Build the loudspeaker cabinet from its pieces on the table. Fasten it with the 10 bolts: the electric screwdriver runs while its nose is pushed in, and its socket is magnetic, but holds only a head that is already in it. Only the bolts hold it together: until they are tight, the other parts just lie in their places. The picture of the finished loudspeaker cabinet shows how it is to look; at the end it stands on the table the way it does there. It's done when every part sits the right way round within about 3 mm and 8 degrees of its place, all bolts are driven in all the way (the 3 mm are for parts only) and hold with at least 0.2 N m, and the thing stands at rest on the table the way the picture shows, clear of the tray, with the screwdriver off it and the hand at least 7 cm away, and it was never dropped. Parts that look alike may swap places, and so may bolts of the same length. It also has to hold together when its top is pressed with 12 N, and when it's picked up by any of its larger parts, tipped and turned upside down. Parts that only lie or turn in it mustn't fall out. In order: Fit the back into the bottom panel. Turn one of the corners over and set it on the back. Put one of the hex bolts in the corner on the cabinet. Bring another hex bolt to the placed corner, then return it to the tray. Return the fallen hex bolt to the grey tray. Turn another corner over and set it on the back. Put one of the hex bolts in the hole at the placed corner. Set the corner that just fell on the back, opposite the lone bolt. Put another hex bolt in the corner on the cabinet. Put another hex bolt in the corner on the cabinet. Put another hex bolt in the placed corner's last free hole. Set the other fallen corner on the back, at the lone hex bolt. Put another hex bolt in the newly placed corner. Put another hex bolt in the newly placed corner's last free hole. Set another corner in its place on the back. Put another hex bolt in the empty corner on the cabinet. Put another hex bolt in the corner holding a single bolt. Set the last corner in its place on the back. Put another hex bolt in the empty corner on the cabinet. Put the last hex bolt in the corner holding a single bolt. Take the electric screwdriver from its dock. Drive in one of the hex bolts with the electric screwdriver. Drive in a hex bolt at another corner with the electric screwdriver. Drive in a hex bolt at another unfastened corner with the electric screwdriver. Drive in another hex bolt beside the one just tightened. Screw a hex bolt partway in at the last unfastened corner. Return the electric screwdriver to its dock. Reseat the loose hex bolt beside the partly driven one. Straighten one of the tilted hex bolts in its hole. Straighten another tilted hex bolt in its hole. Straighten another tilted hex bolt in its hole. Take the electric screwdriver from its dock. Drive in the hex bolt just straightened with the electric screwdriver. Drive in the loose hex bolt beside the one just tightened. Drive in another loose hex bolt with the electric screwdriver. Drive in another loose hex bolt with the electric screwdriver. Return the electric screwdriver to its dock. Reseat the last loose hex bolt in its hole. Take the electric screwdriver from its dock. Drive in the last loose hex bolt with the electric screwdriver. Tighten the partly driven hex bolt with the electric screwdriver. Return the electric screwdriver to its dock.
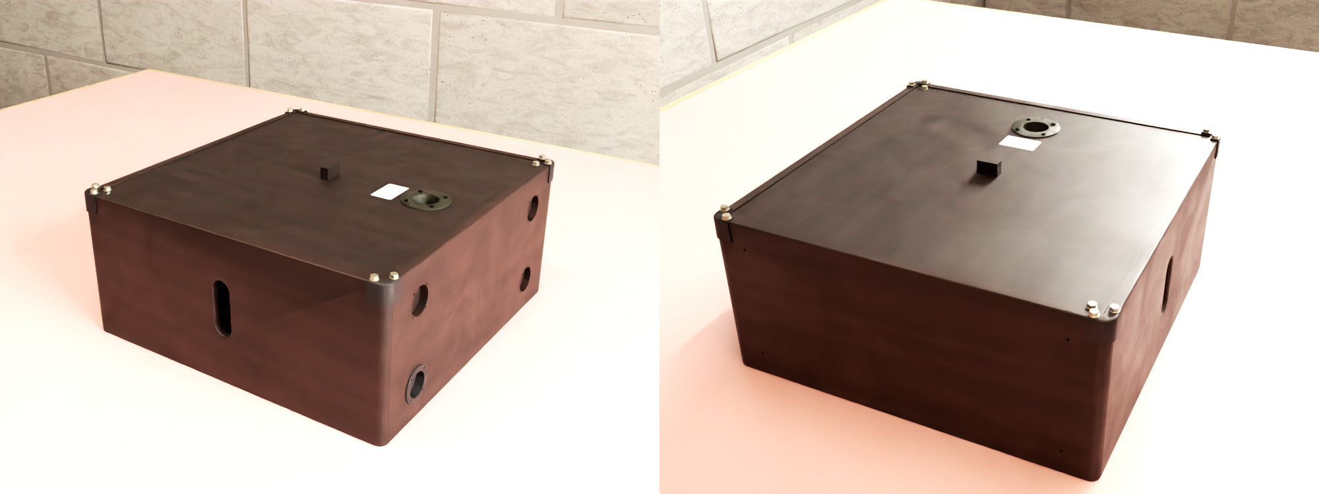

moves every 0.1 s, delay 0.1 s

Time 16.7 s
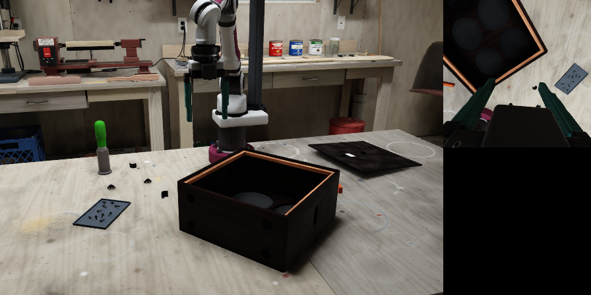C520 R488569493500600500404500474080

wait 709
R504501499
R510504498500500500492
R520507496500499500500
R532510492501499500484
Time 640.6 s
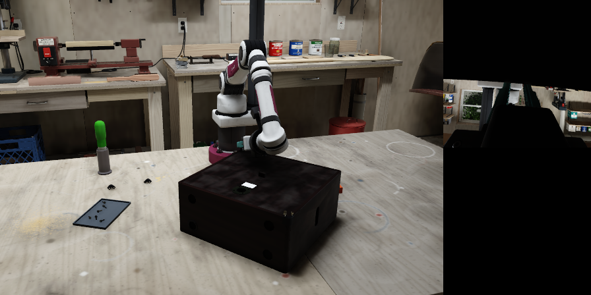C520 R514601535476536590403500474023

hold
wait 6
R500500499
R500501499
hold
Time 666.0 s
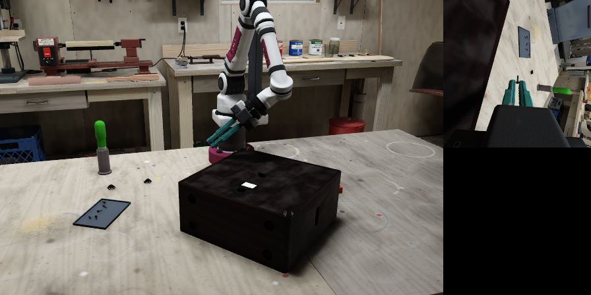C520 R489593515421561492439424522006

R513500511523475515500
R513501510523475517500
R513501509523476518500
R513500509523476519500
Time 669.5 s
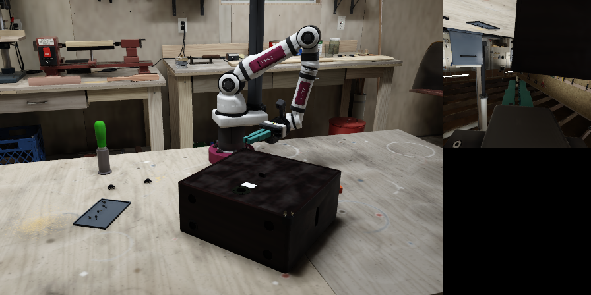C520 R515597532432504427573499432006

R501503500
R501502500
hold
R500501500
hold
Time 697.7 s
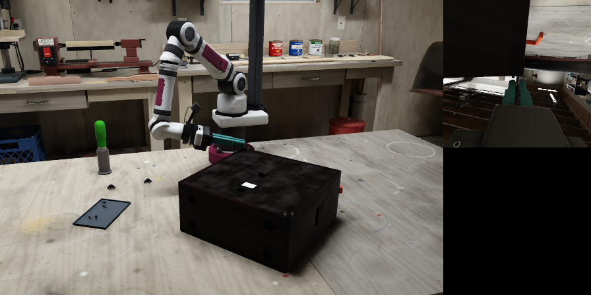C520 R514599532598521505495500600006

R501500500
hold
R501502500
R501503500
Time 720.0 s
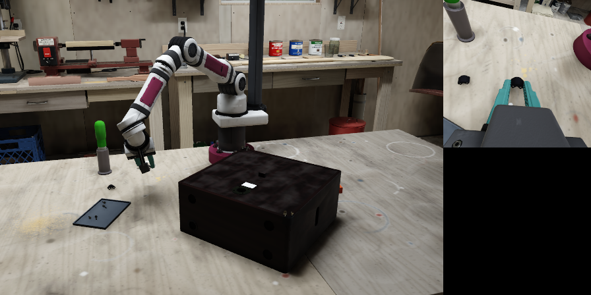C520 R438618534499575566596482522023

R517486451483474477500
R518486451483474477500
R520486450482473478500
R522485450482473479500
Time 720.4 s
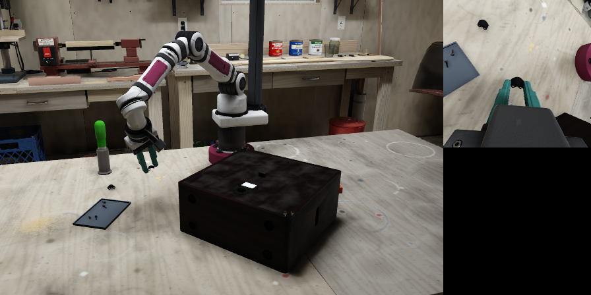C520 R446611514506588547570463561023

R523485451482472480500
R524486454481472480500
R525488456481472481500
R525490457481472482500
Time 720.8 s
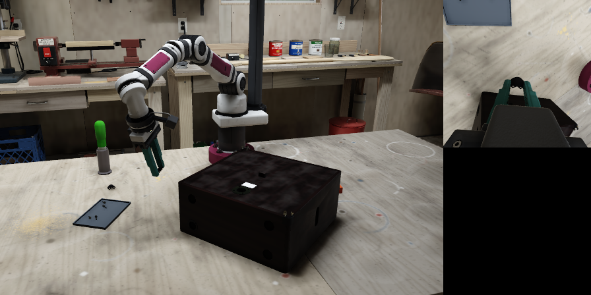C520 R456605493518594528526468591023

R522492460481474483500
R519494465484479485500
R514498475488485490500
R510501485492491494500
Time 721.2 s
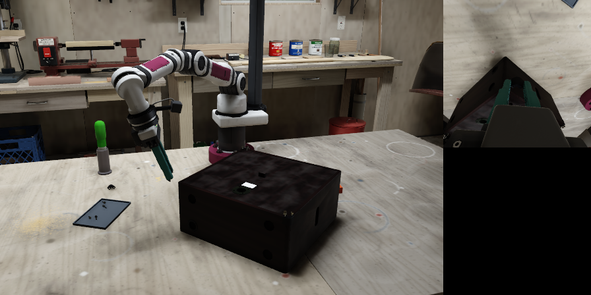C520 R465601476533594513484491598023

R505501493
R501500497499499499500
hold
hold
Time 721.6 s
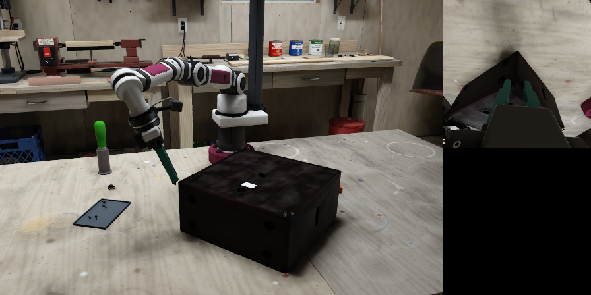C520 R468601472537592510476499597023

hold
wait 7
R501501500
R503503500
R505504501
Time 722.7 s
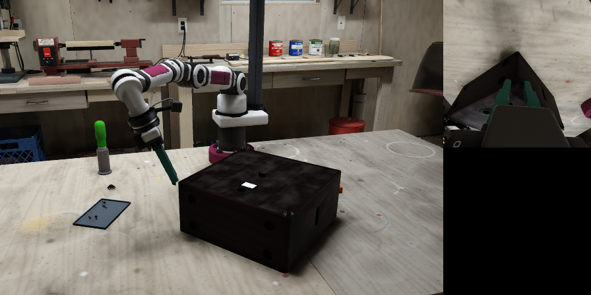C520 R468601472537592510476499597023

R506505501
R506504500
R505503500
R503502500
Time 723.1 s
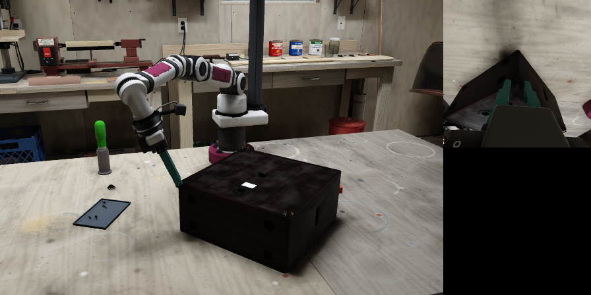C520 R471603472537592510476499597023

hold
R501501501
hold
hold
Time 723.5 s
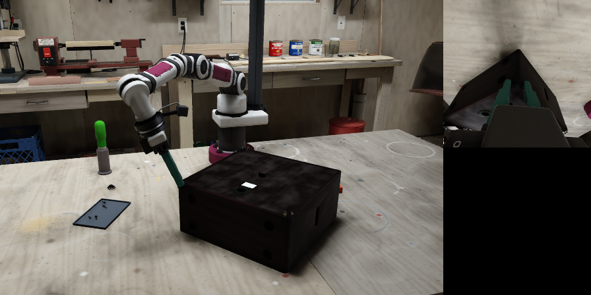C520 R471603472537592510476500597023

hold
R500501500
hold
hold
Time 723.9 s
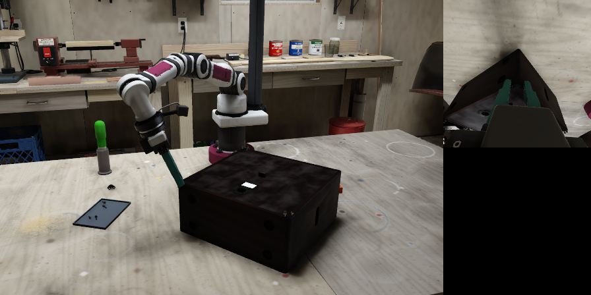C520 R471603472537592510476500597023

R500501500500500500515
R500501500500500500508
hold
hold
hold
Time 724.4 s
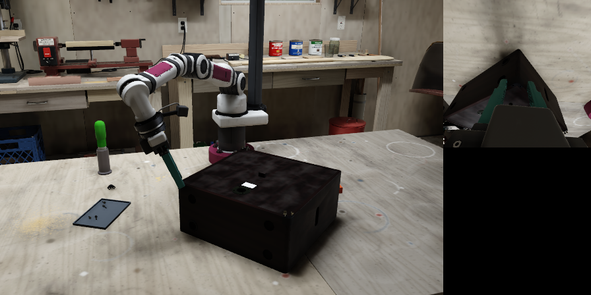C520 R471604472537592510476500597034

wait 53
R500499500
R500495500
R500491500
R500487500
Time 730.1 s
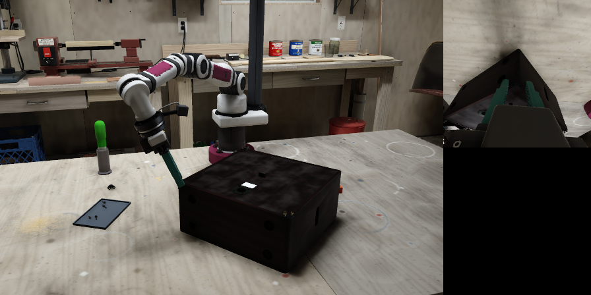C520 R471603472537592510476500597031

R497486501501502501503
R490490504502506502500
R480497508502511504496
R469505514503518507500
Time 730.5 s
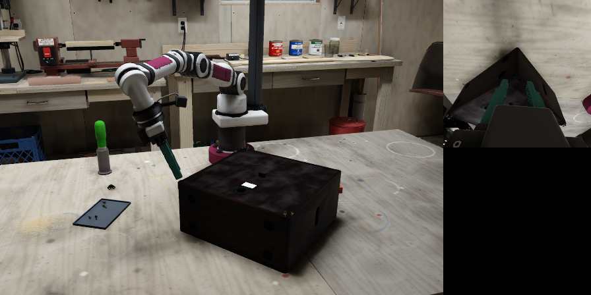C520 R469598473536593509480498598034

R459512519504524509491
R454517522505526510500
R452521523505527511500
R453523523504528511500
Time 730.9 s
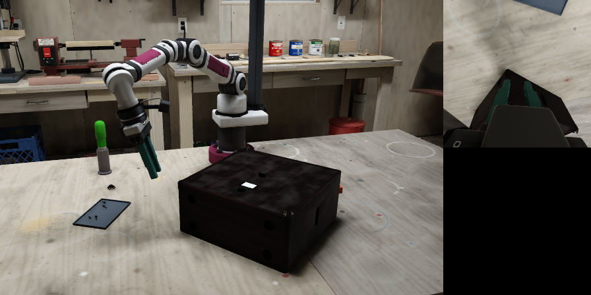C520 R453602481527596504513492599025

R455524524504528511500
R455525526504527511500
R457527526504527511503
R460529525504527511500
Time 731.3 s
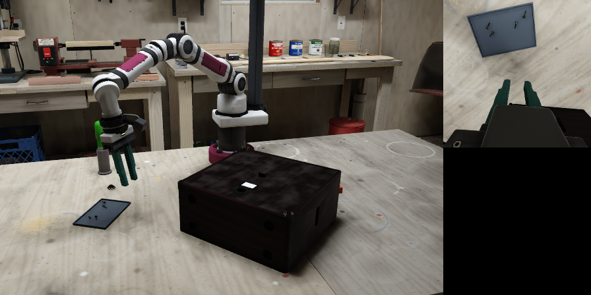C520 R433613491514599502553491584025

R463530524504525510500
R467532522503521508496
R474531519502517507500
R482524513501512506500
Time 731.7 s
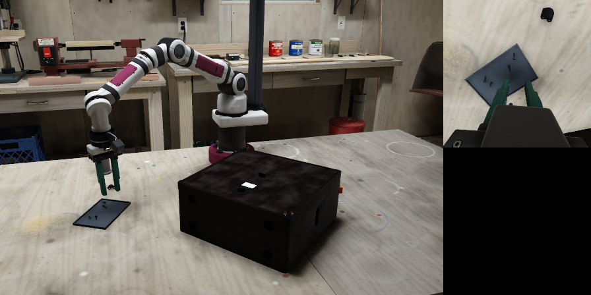C520 R417626502502600504581496559028

R489515507501506504500
R495507503
R498502500500501501500
hold
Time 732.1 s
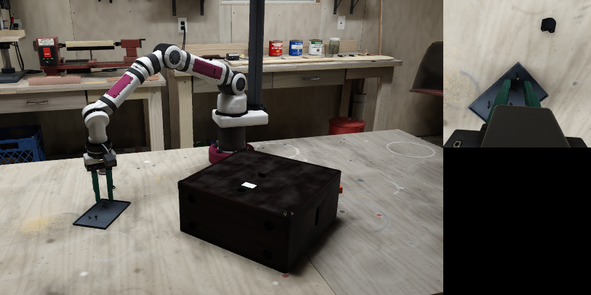C520 R412633506497600506587500549024

hold
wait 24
R500500500500499500488
R500501501
R500502501500499500500
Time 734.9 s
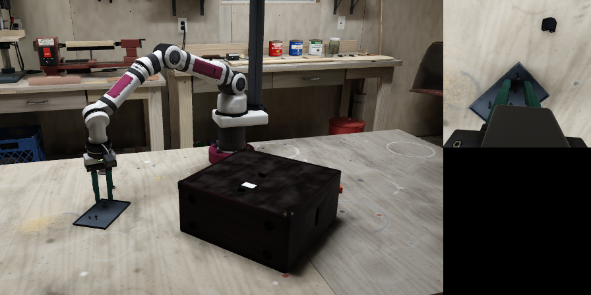C520 R412633506497600506587500549024

R500503501500498500500
R500505502500497500500
R500506501
R500505500
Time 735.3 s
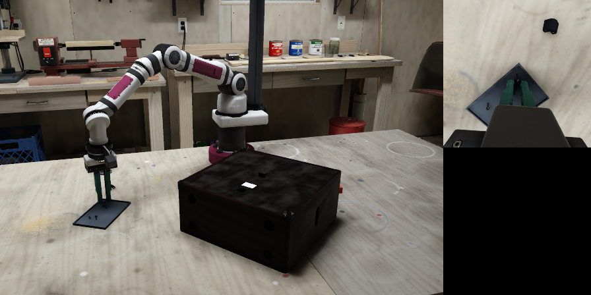C520 R412635506497600506586500551012

R500504500
R500504500
R500504500
R500500500
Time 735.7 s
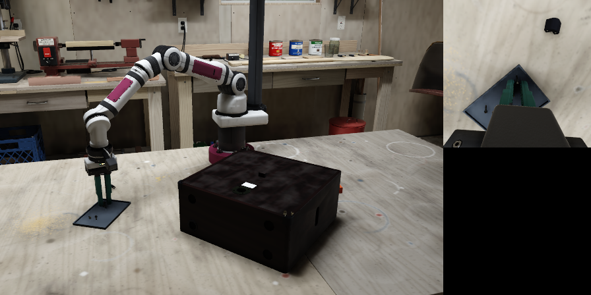C520 R412637506497600506586500551012

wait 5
R500500500500500500488
hold
hold
hold
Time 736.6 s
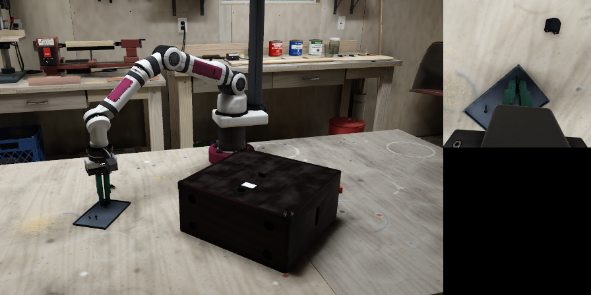C520 R412637506497600506586500551006

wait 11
R500500499500500500514
R500500499500500500507
R500500500
hold
hold
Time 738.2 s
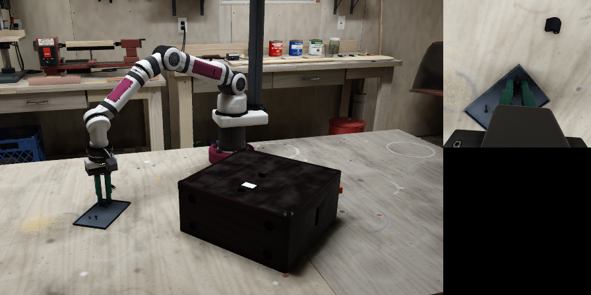C520 R412637506497600506586500551013

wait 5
R500499500
R500498499500500500507
R500496499
R500493500500500500511
R500493501
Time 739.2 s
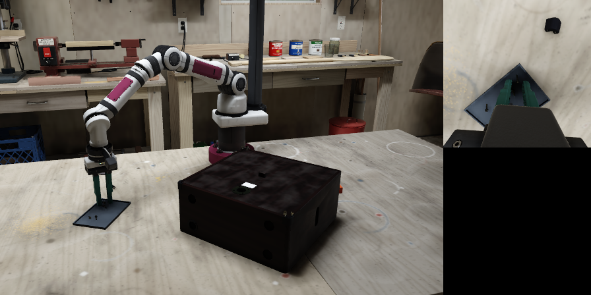C520 R412636506497600505586500551020

R500495501
R500497500
hold
hold
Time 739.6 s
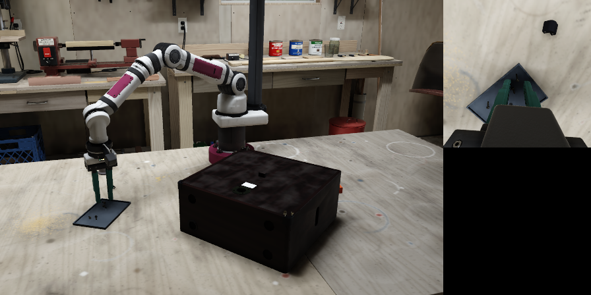C520 R412633506497600506586500551024

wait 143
R500500500500498500500
R500500500500496500500
R500500501500494500500
R500499501500492500500
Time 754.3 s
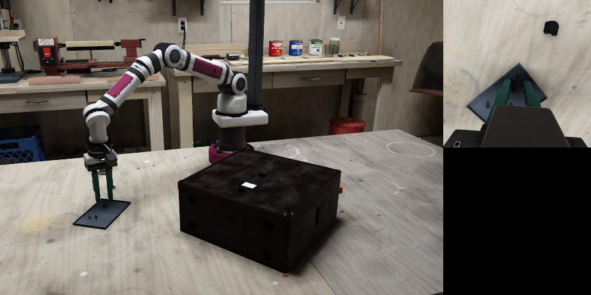C520 R412633506497600505584500554024

R501499500500493500500
R501500500500495500500
R500500500500497500500
hold
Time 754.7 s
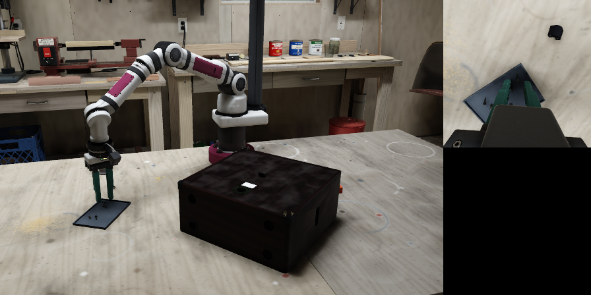C520 R412633506496600505578500562024

R500500500
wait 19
R500500500500500500487
R500502500
R500504500
